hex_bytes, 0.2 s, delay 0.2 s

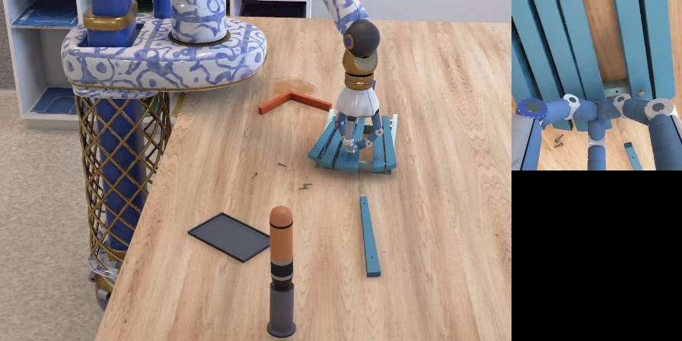R 214 850 1644, 0 100 0, 60 0 -80, 0, tips 0 -8 133, 7 4 133, -7 4 133. Base. Camera 903, 0 48 88, 100 0 0

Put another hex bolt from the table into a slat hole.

7FE7FF80A800800800FFF800800800800800800800800800800800800
